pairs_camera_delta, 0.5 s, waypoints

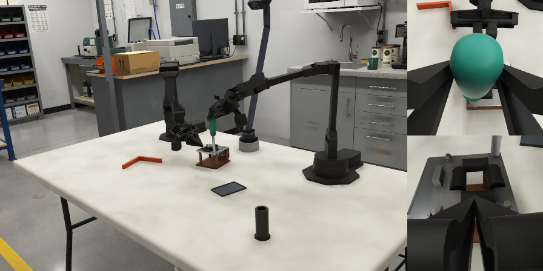R -13 45 1803, 74 55 -39, -60 26 -76, 0. L 36 -74 1684, -55 50 67, 64 -26 72, 34. Camera 632, -6 -96 -28

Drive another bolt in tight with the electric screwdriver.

R: position x=+0 y=+0 z=+0 rotation rx=+0.0 ry=+0.0 rz=+0.1 | L: position x=+0 y=+1 z=+0 grip=-10
